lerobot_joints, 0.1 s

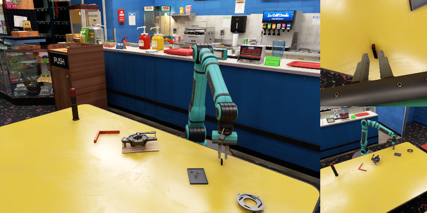R joints -29 5 111 0 64 -167, 598 302 803, 1 1 -100, 28 -96 -1, 20. Base. Camera 1694 491 1424, -85 -41 -33, -43 90 0
{"j1.pos": -29.3, "j2.pos": 5.2, "j3.pos": 110.6, "j4.pos": 0.0, "j5.pos": 63.7, "j6.pos": -167.3, "grip.pos": 18, "forward.pos": 0.0, "left.pos": 0.0, "turn_left.pos": 0.0}

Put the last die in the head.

{"j1.pos": -29.0, "j2.pos": 5.4, "j3.pos": 110.7, "j4.pos": 0.0, "j5.pos": 63.5, "j6.pos": -167.6, "grip.pos": 18, "forward.pos": 0.0, "left.pos": 0.2, "turn_left.pos": 0.0}
